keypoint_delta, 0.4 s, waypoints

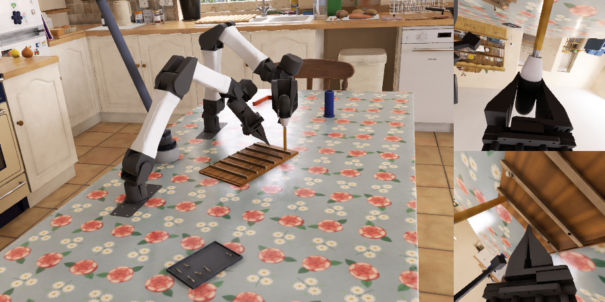R 100 597 1504, 57 82 4, -82 57 -7, 0. L 155 477 1446, -15 17 -97, 99 0 -15, 36. Camera 1389, -3 38 92, 100 7 0

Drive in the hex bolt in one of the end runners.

R500500499500500502500500502 L500500500496500501504500499
